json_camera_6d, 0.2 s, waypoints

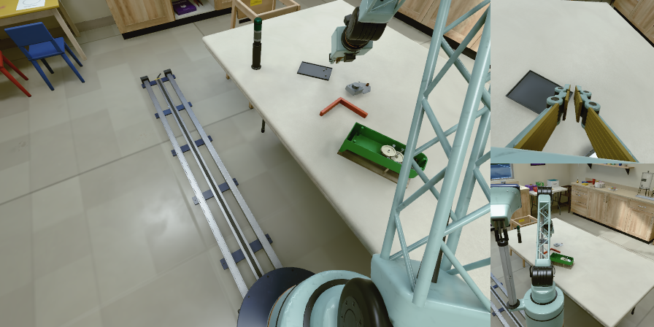R 397 -460 1005, 12 -15 98, 99 -3 -13, 11. Base. Head 2 57. Camera 664, 0 -55 -84
{"arm": {"position": [0.397, -0.460, 1.005], "rotation": [-0.046, -0.988, -0.146, 0.992, -0.028, -0.125], "gripper": 0.011}, "base": [0.000, 0.000, 0.000], "head": [0.043, 0.988]}

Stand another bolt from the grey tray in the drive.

{"arm": {"position": [0.378, -0.461, 1.016], "rotation": [0.038, -0.949, -0.312, 0.992, 0.073, -0.102], "gripper": 0.011}, "base": [0.000, 0.000, 0.000], "head": [0.043, 0.988]}
